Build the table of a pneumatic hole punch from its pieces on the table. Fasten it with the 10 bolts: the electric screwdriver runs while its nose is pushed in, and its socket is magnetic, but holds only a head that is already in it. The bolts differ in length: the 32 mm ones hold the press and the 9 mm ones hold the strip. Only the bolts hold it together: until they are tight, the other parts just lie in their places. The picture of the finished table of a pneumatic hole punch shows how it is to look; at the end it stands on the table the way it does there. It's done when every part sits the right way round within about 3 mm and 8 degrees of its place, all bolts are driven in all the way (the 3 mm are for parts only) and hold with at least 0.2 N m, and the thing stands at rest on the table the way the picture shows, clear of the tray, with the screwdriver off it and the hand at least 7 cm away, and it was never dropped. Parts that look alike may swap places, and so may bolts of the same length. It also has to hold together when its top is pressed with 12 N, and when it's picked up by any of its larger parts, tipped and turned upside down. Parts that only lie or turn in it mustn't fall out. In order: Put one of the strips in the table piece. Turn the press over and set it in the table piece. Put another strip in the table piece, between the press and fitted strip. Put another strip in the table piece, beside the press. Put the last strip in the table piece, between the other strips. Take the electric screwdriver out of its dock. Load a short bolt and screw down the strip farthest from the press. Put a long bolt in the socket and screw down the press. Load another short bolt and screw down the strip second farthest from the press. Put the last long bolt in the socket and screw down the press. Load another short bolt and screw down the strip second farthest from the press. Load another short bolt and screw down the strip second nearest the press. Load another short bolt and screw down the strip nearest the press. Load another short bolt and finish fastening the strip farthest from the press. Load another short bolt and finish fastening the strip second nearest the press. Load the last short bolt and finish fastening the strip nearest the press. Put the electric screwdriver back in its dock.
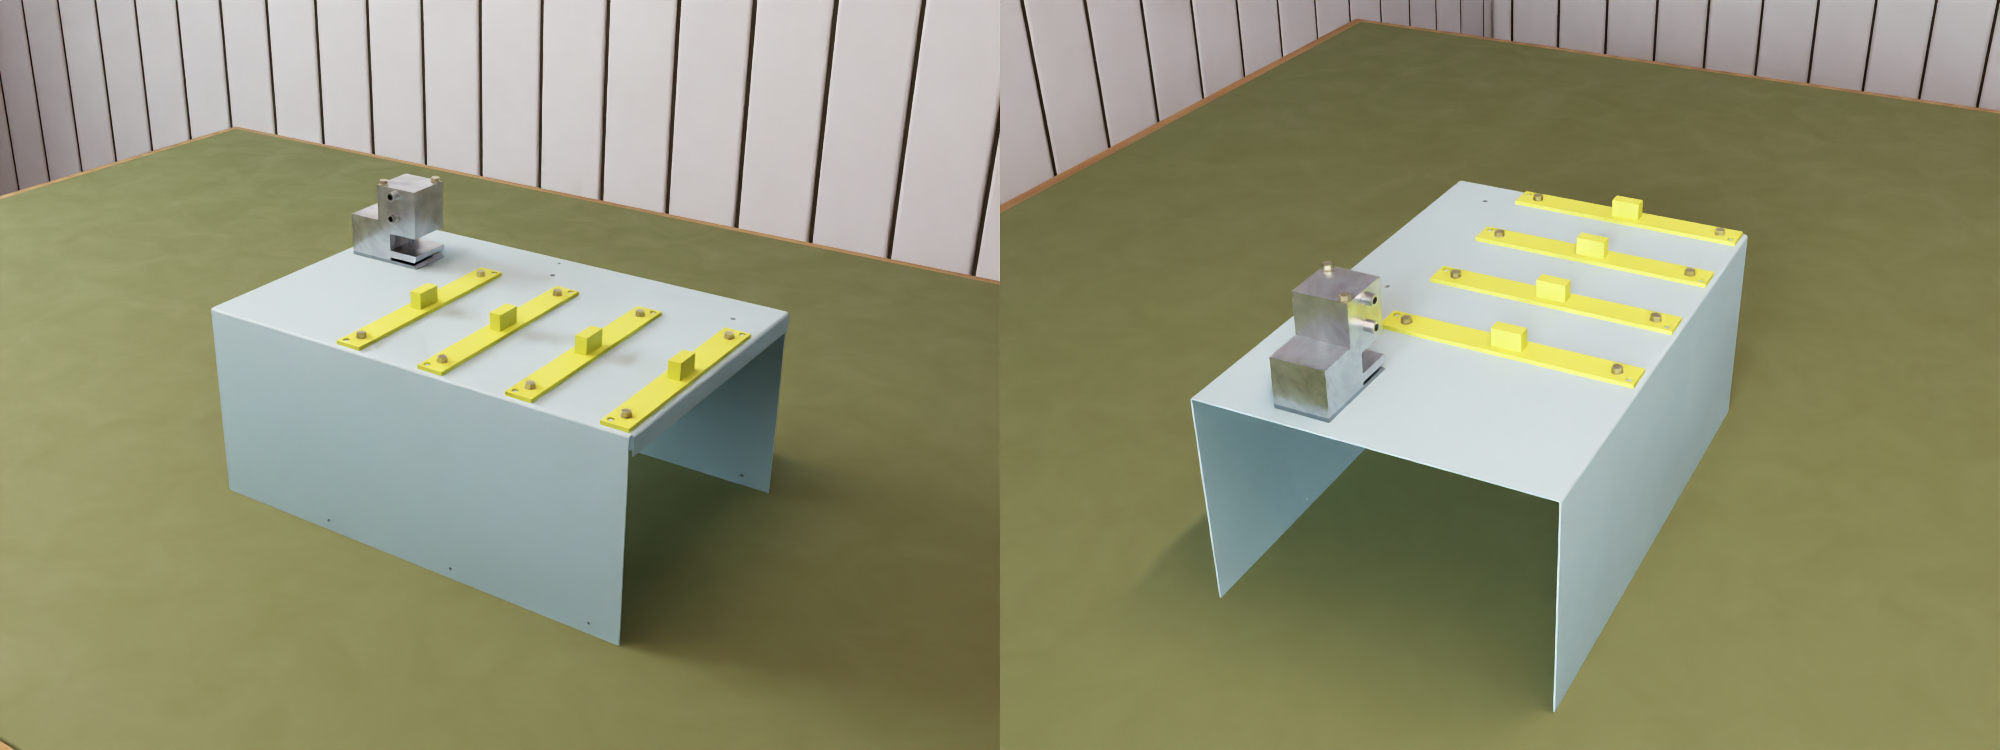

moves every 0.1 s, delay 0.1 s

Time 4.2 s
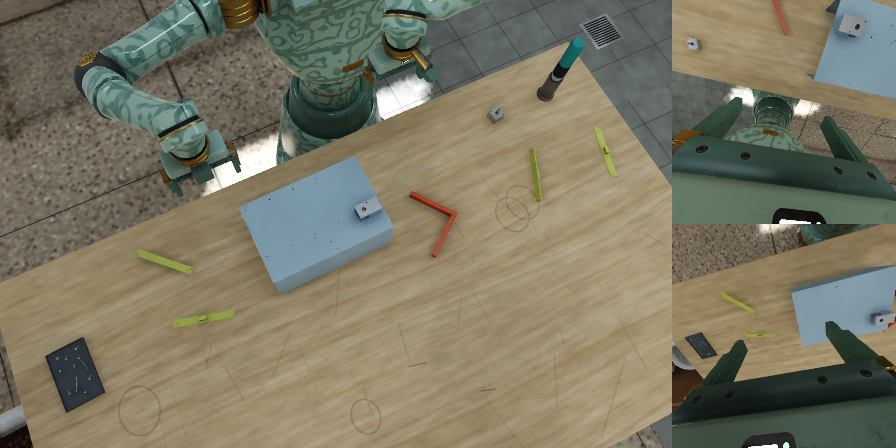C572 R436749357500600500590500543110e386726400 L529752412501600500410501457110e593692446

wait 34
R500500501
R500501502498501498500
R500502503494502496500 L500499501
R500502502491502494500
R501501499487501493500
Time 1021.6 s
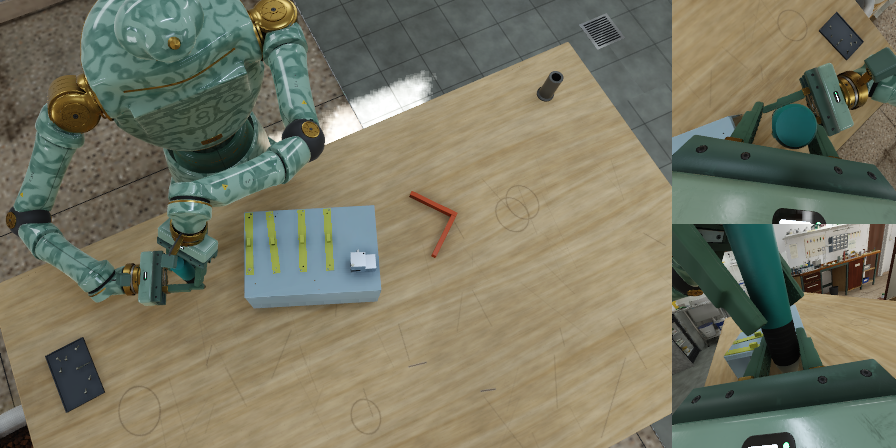C572 R426793319600502506506501400034e316810358 L420782317477588459413500550056e481762385

hold
hold
hold
hold
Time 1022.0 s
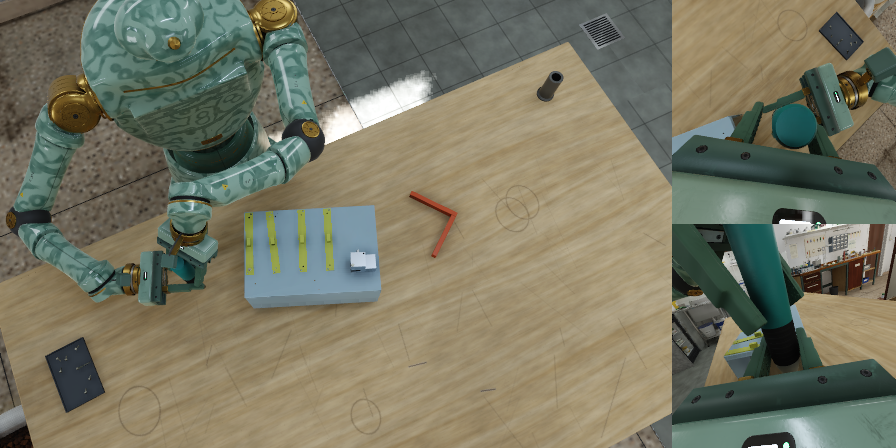C572 R426793319600502506506501400034e316810358 L420782317477588459413500550056e481762385

hold
hold
hold
hold
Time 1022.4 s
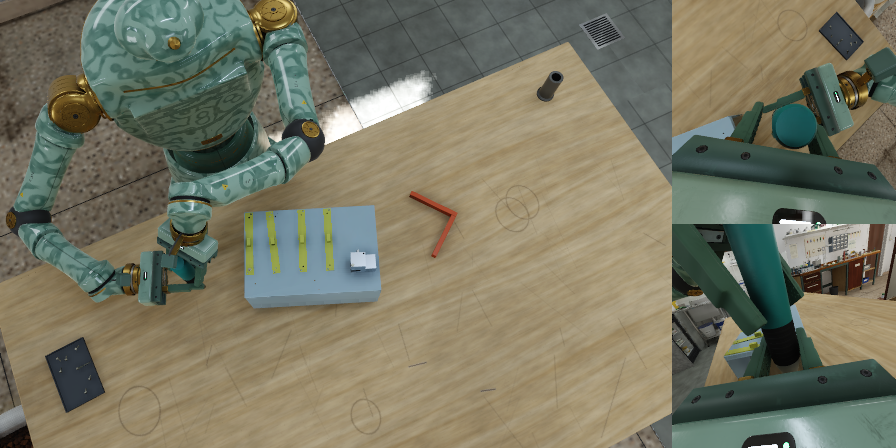C572 R426793319600502506506501400034e316810358 L420782317477588459413500550056e481762385

hold
hold
hold
hold
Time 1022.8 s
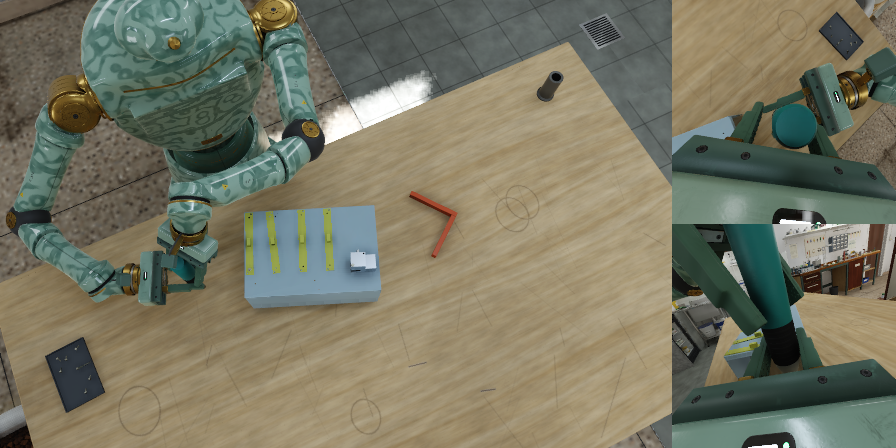C572 R426793319600502506506501400034e316810358 L420782317477588459413500550056e481762385

hold
hold
hold
hold
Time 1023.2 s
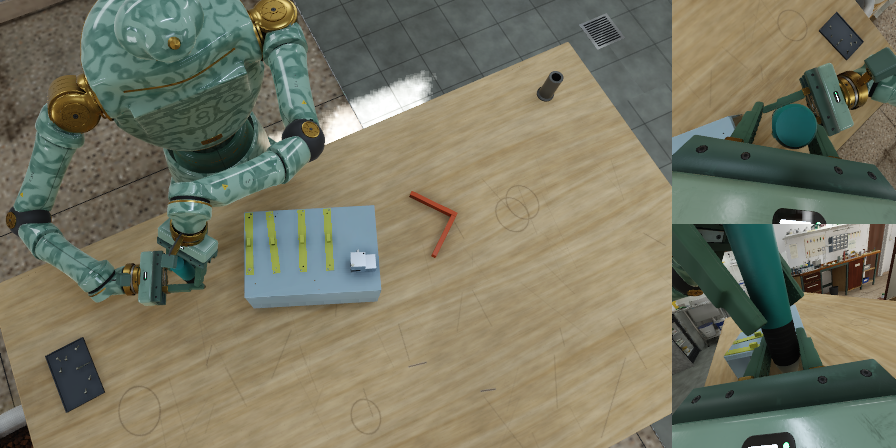C572 R426793319600502506506501400034e316810358 L420782317477588459413500550056e481762385

hold
hold
hold
hold
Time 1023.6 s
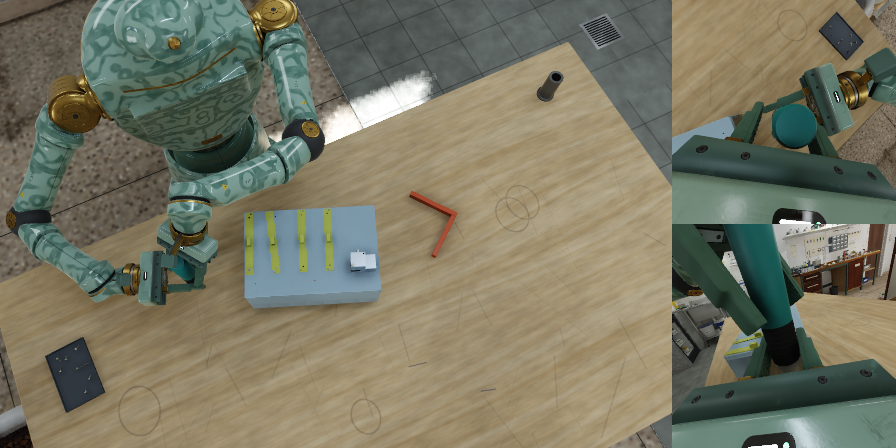C572 R426793319600502506506501400034e316810358 L420782317477588459413500550056e481762385

hold
hold
hold
hold
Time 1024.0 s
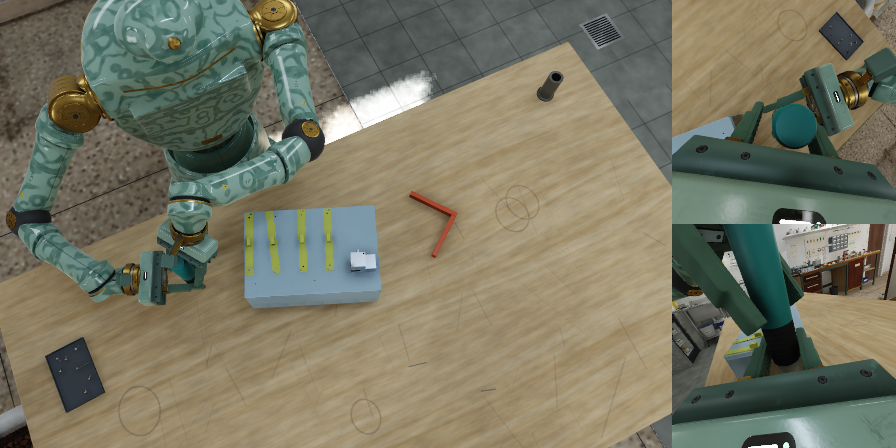C572 R426793319600502506506501400034e316810358 L420782317477588459413500550056e481762385

hold
hold
hold
hold
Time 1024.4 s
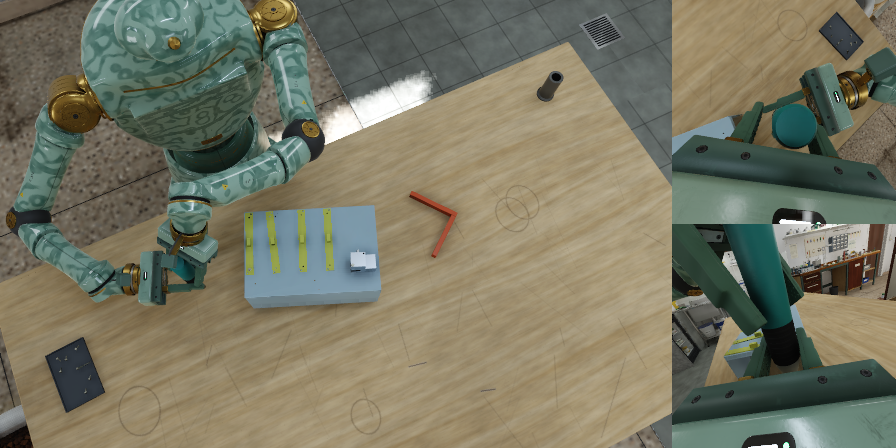C572 R426793319600502506506501400034e316810358 L420782317477588459413500550056e481762385

L499500501500500500494
L498503500501500500500
L497505500502500500494
L498503500
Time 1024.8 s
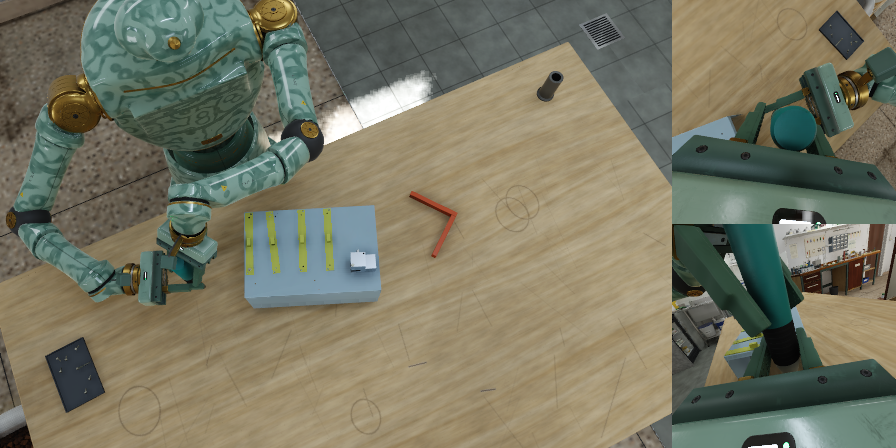C572 R426793319600502506506501400034e316810358 L419783317477589461413500550044e480762385

hold
hold
L500499501499500500496
hold
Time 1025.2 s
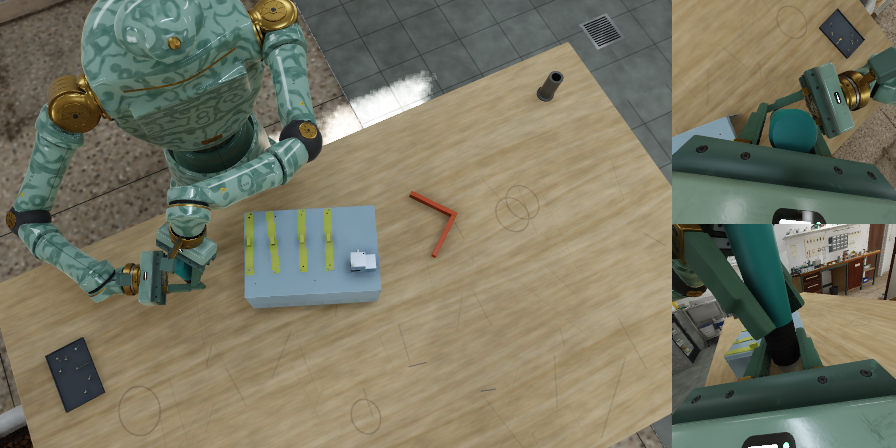C572 R426793319600502506506501400034e316810358 L419783317477589461413500550040e480762385

hold
L500499501500500500460
hold
hold
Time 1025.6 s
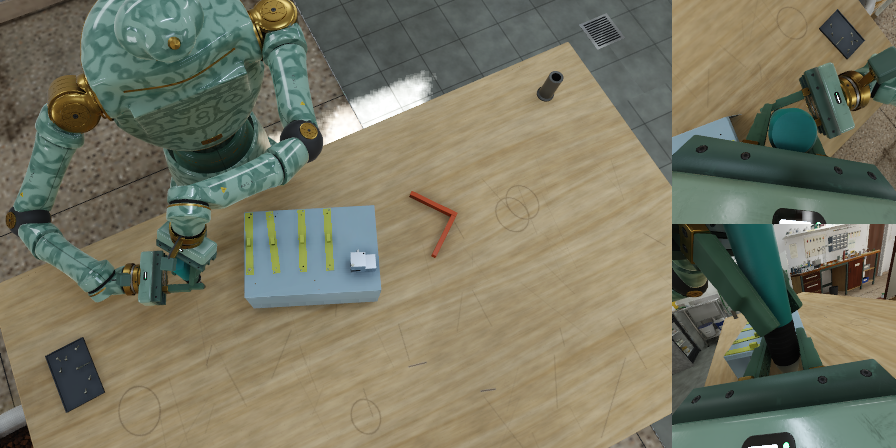C572 R426793319600502506506501400034e316810358 L419783317477589460413500550033e480762385

hold
hold
hold
hold
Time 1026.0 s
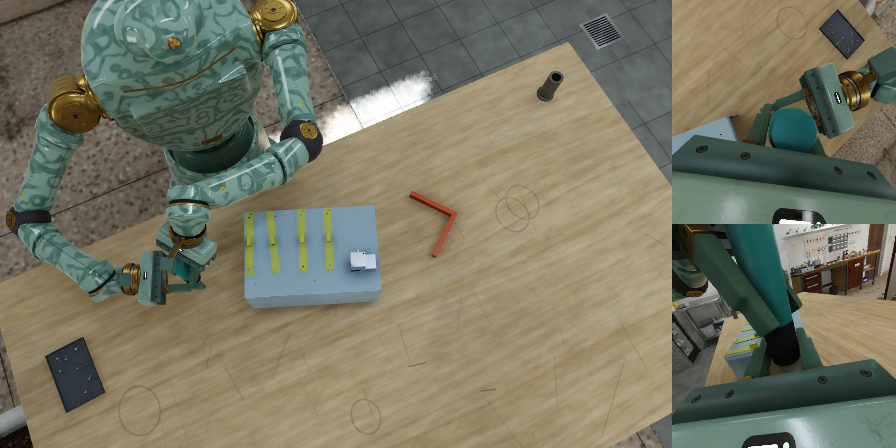C572 R426793319600502506506501400034e316810358 L419783317477589460413500550033e480762385

hold
hold
hold
hold
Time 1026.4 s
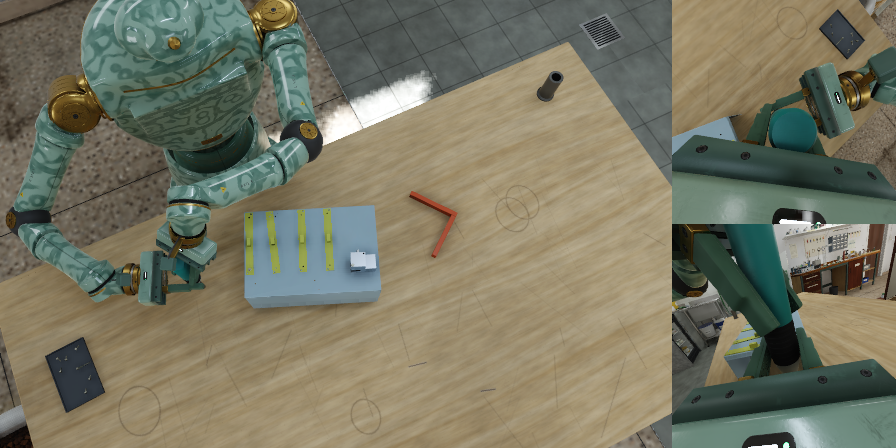C572 R426793319600502506506501400034e316810358 L419783317477589460413500550033e480762385

hold
hold
hold
hold
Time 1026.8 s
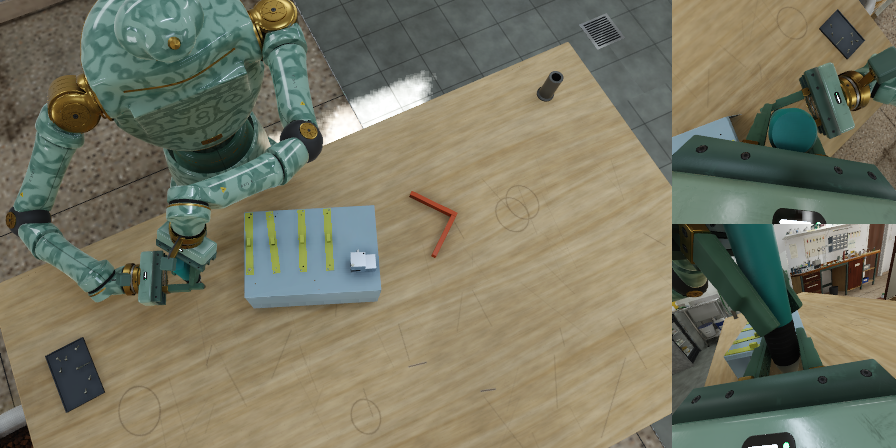C572 R426793319600502506506501400034e316810358 L419783317477589460413500550033e480762385

hold
hold
R500498501500500500514
hold
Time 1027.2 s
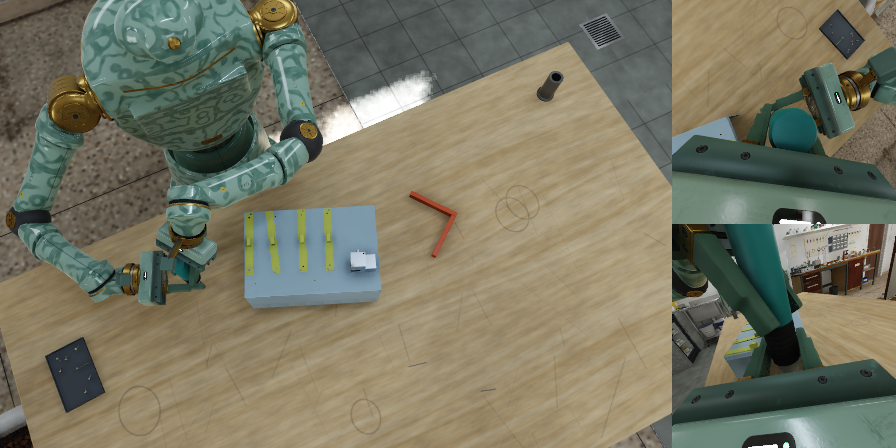C572 R426793319600502506506501400034e316810358 L419783317477589460413500550033e480762385

hold
hold
R500500501500500500508
hold
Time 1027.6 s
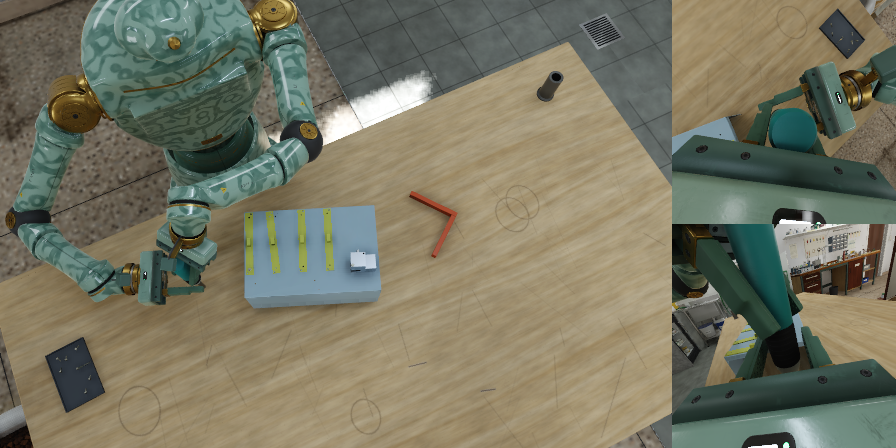C572 R426792319600502506506501400056e316810358 L419784317477589460413500550033e480762385

R499500500
R497499500
R493499500
R486499500
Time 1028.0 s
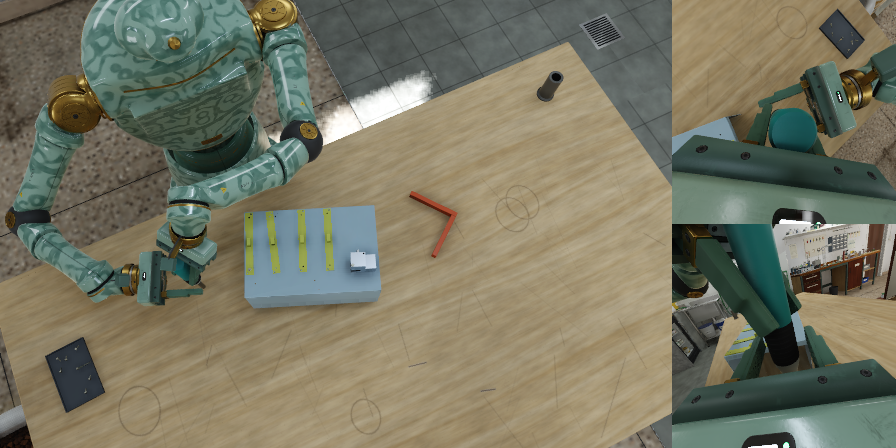C572 R425793319600502506506501400056e315810359 L419783317477589460413500550033e480762385

R480499500
R474499500
R471498500
R475498499
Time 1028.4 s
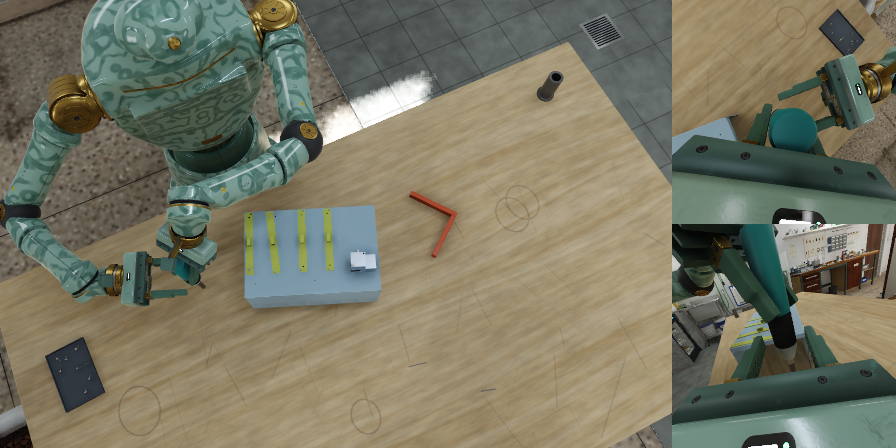C572 R414792318600502506505501400056e307808363 L419783317477589460413500550033e480762385

R480498500
R487499500
R492499501
hold
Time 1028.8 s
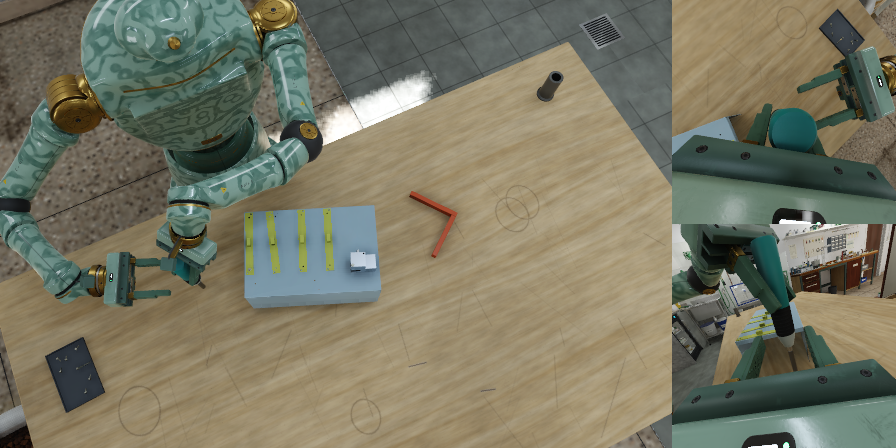C572 R408792318600502506506501400056e303806366 L419783317477589460413500550033e480762385

R499499501
hold
hold
hold
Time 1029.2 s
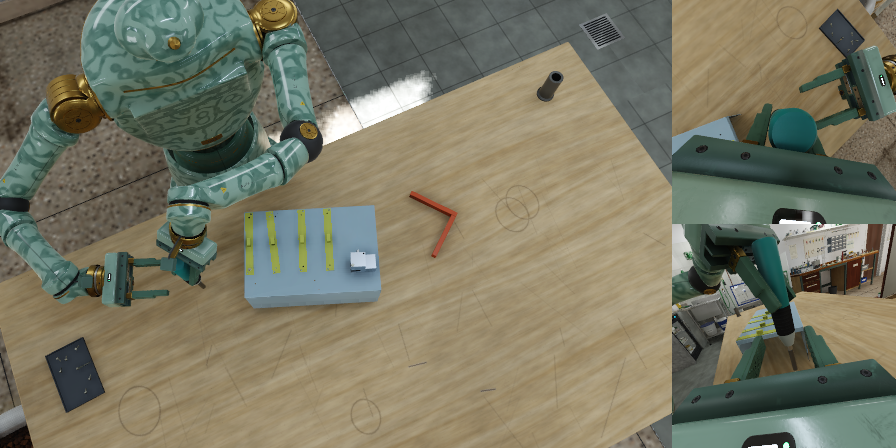C572 R408792318600502506506501400056e303806366 L419783317477589460413500550033e480762385

hold
hold
hold
hold
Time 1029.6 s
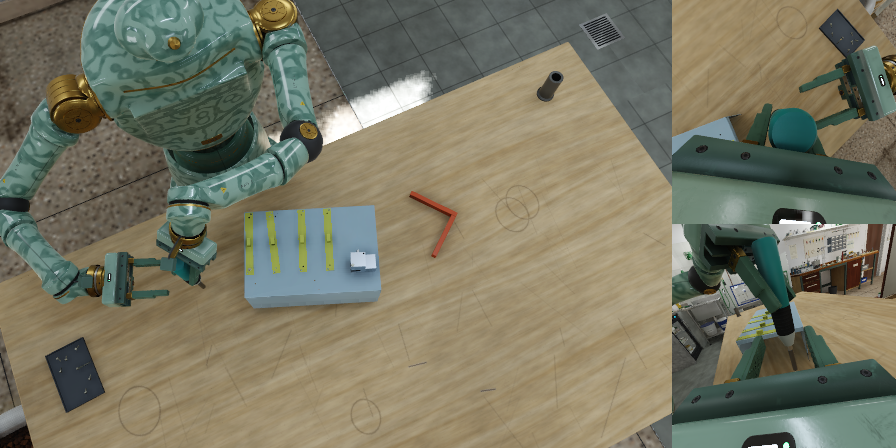C572 R408792318600502506506501400056e303806366 L419783317477589460413500550033e480762385

hold
hold
hold
hold
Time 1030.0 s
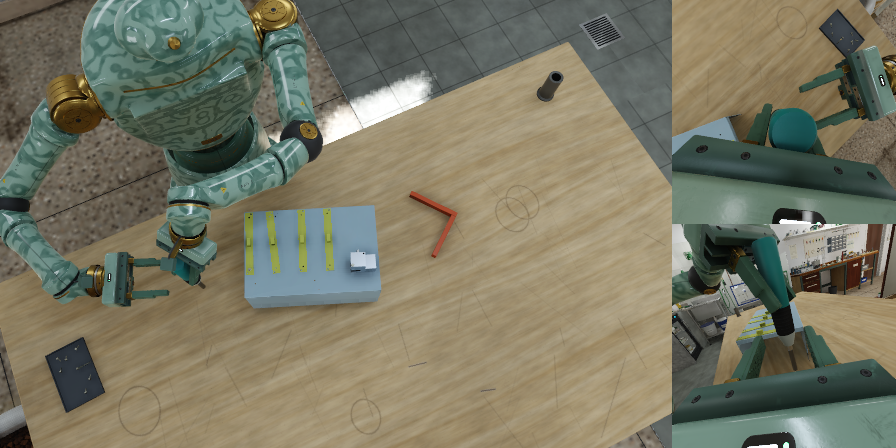C572 R408792318600502506506501400056e303806366 L419783317477589460413500550033e480762385

hold
hold
hold
hold
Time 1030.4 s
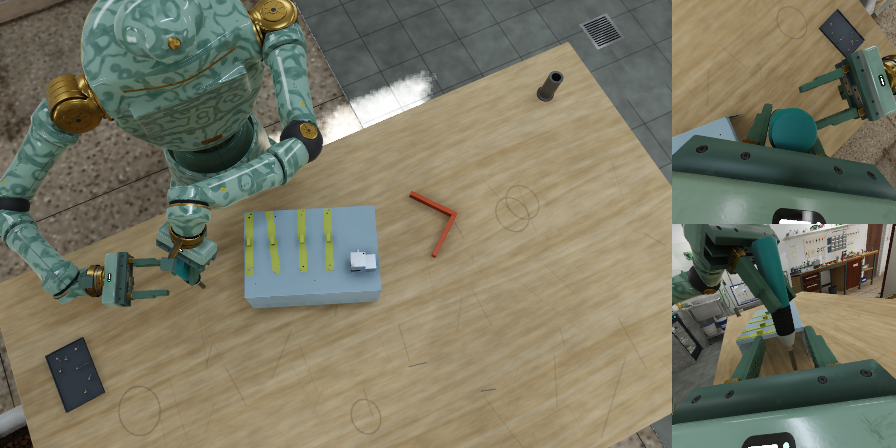C572 R408792318600502506506501400056e303806366 L419783317477589460413500550033e480762385

hold
hold
hold
hold
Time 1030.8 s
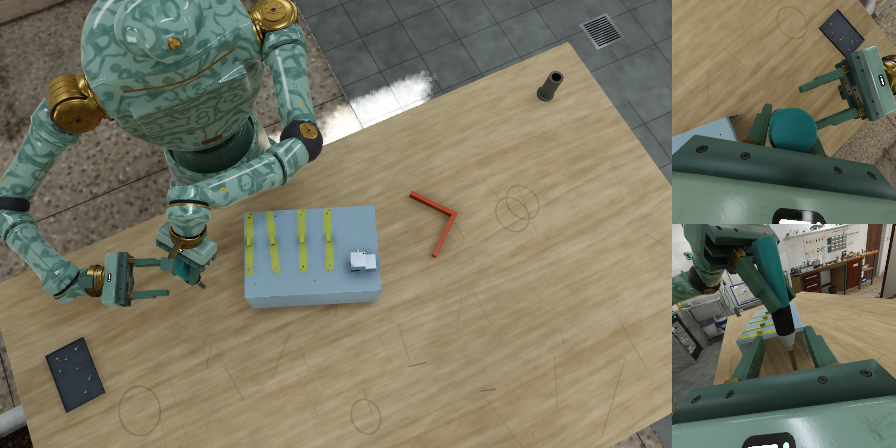C572 R408792318600502506506501400056e303806366 L419783317477589460413500550033e480762385

hold
hold
hold
hold
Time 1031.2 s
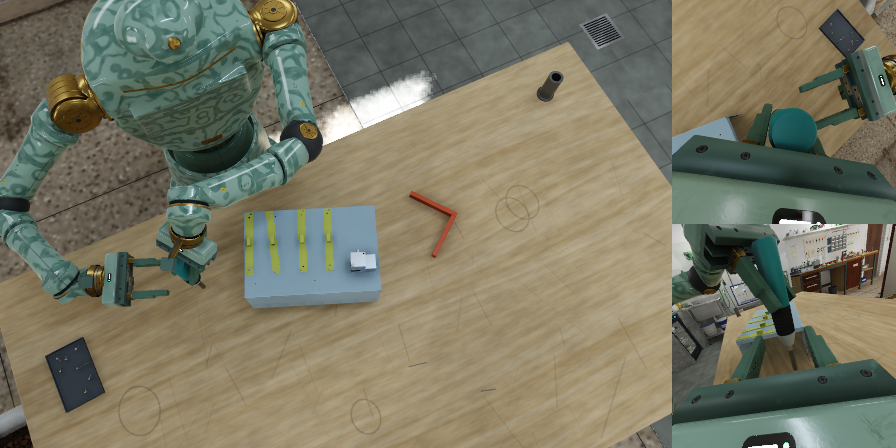C572 R408792318600502506506501400056e303806366 L419783317477589460413500550033e480762385

hold
hold
hold
hold
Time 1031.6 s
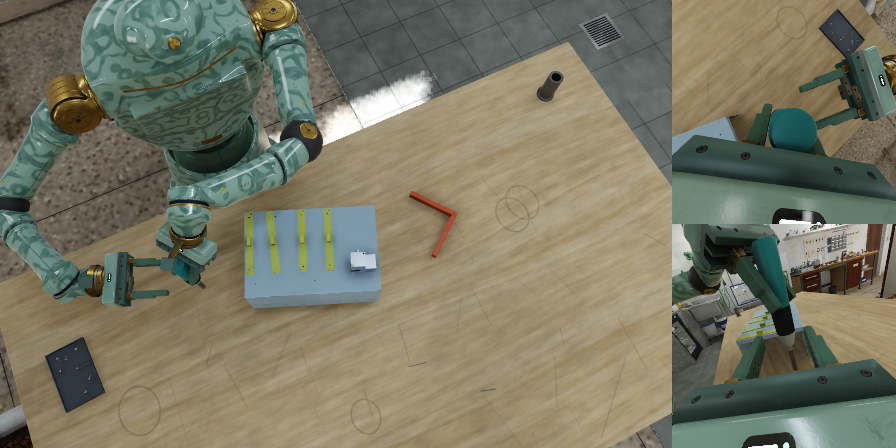C572 R408792318600502506506501400056e303806366 L419783317477589460413500550033e480762385

hold
hold
hold
hold
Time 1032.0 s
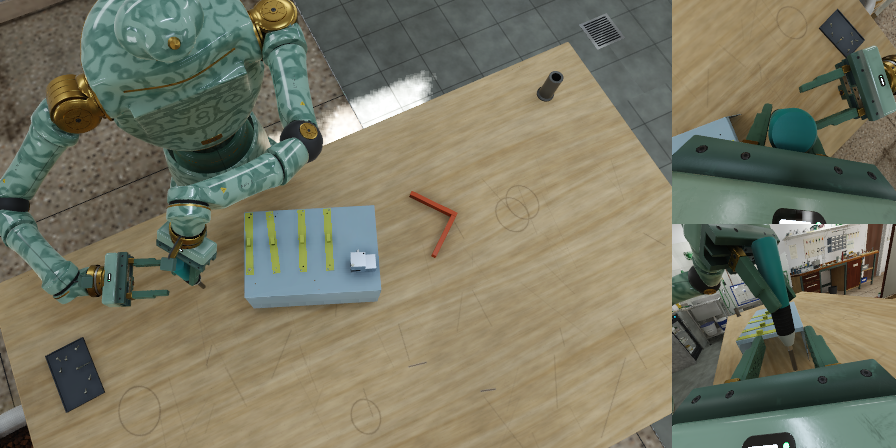C572 R408792318600502506506501400056e303806366 L419783317477589460413500550033e480762385

hold
hold
hold
hold
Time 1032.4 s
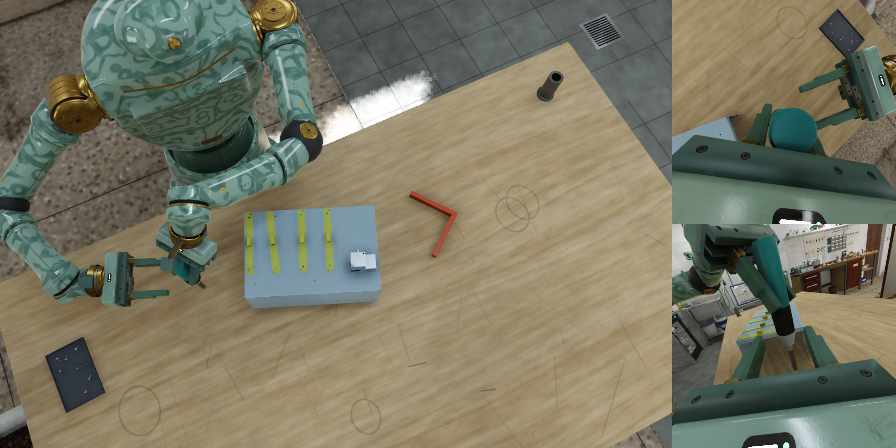C572 R408792318600502506506501400056e303806366 L419783317477589460413500550033e480762385

hold
hold
hold
hold
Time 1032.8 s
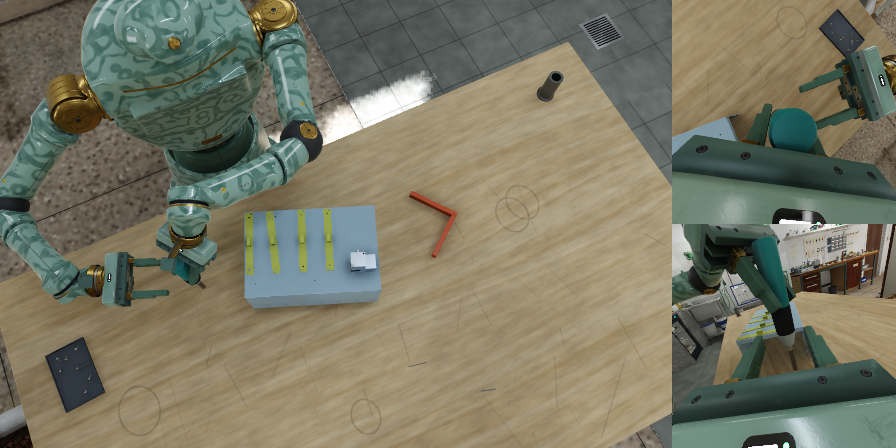C572 R408792318600502506506501400056e303806366 L419783317477589460413500550033e480762385

hold
hold
hold
hold
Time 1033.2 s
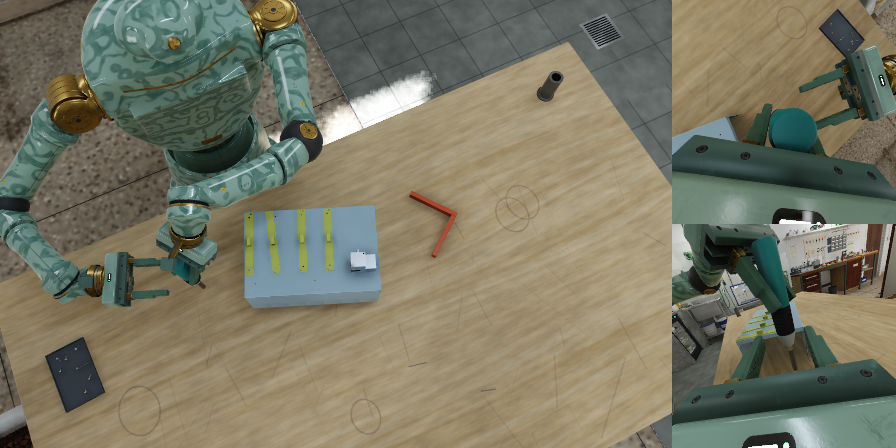C572 R408792318600502506506501400056e303806366 L419783317477589460413500550033e480762385

hold
hold
hold
hold
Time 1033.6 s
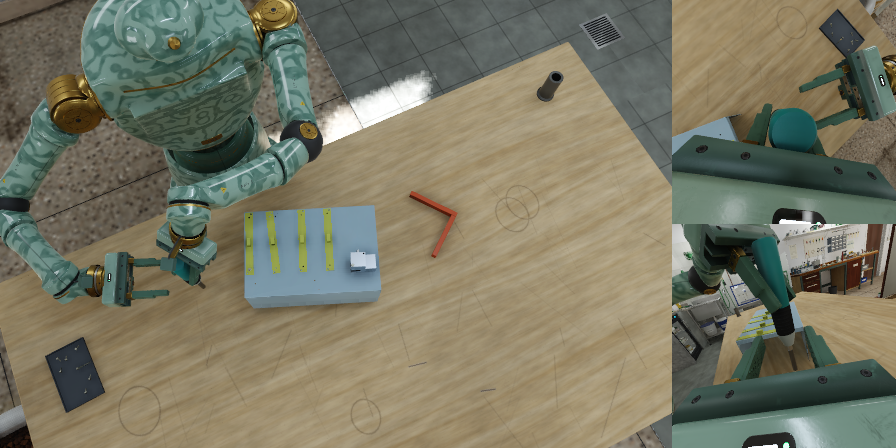C572 R408792318600502506506501400056e303806366 L419783317477589460413500550033e480762385

hold
hold
hold
hold
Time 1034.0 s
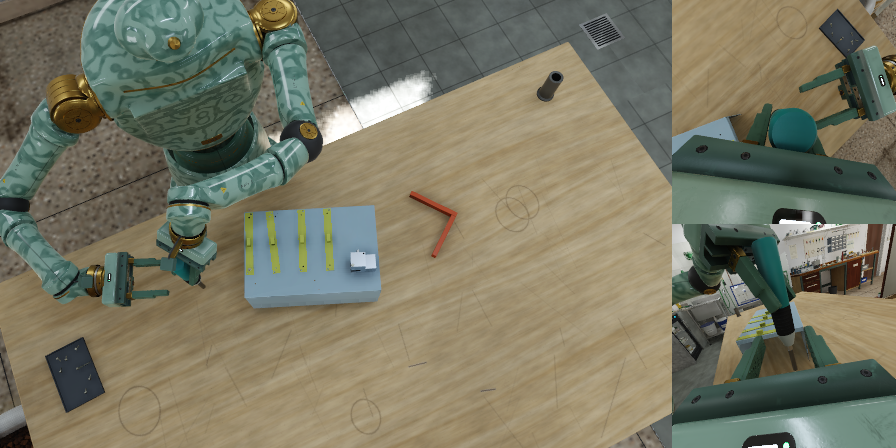C572 R408792318600502506506501400056e303806366 L419783317477589460413500550033e480762385

hold
hold
hold
hold
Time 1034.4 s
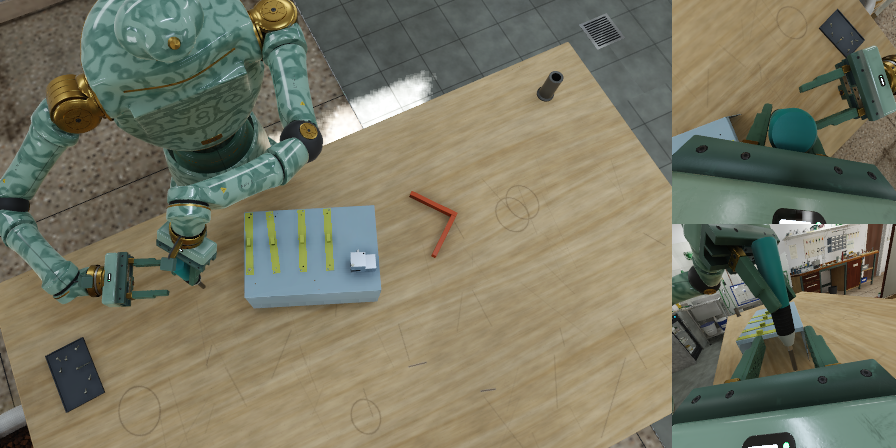C572 R408792318600502506506501400056e303806366 L419783317477589460413500550033e480762385

hold
hold
hold
hold
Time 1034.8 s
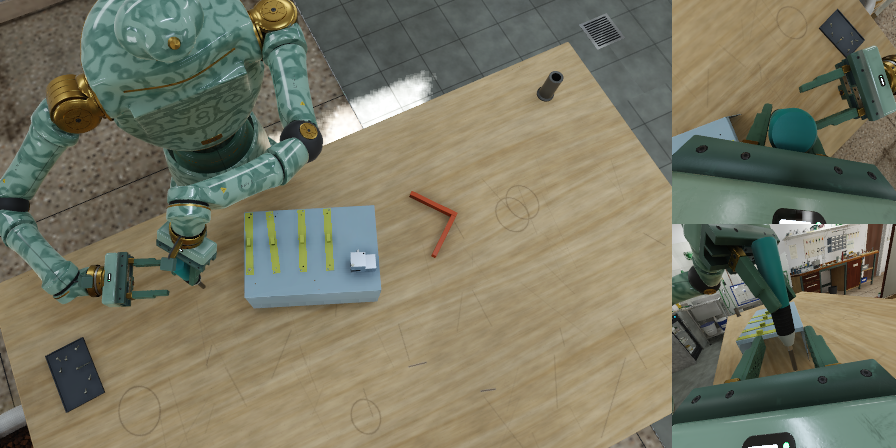C572 R408792318600502506506501400056e303806366 L419783317477589460413500550033e480762385

hold
hold
hold
hold
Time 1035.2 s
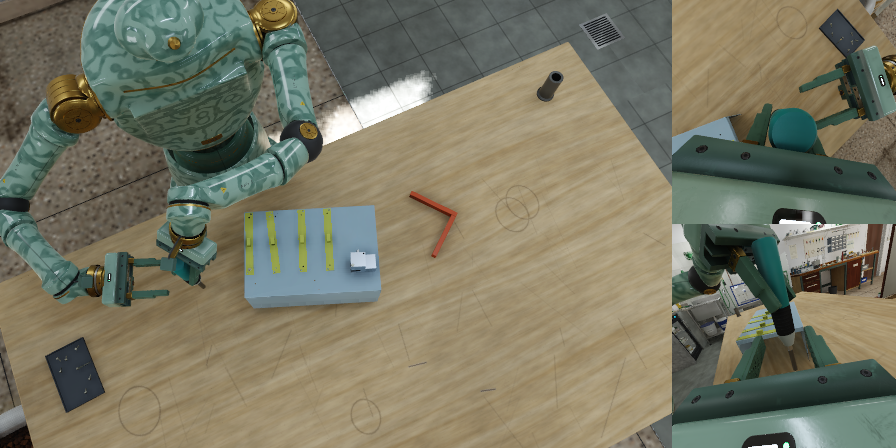C572 R408792318600502506506501400056e303806366 L419783317477589460413500550033e480762385

hold
hold
hold
hold
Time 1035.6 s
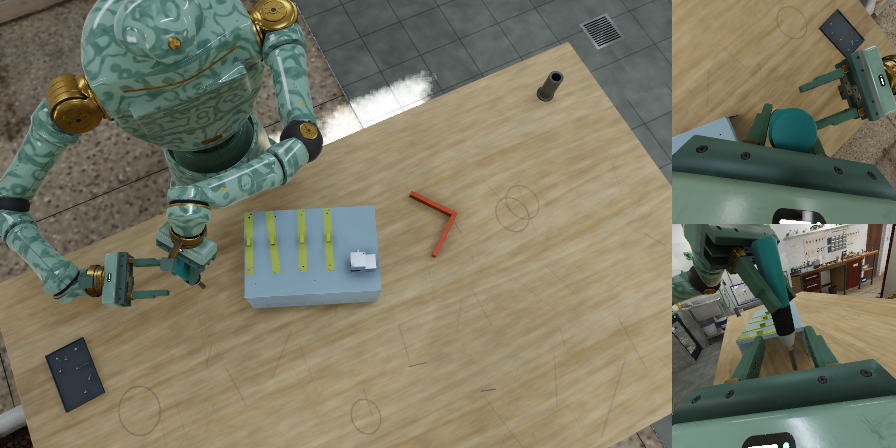C572 R408792318600502506506501400056e303806366 L419783317477589460413500550033e480762385

hold
hold
hold
hold
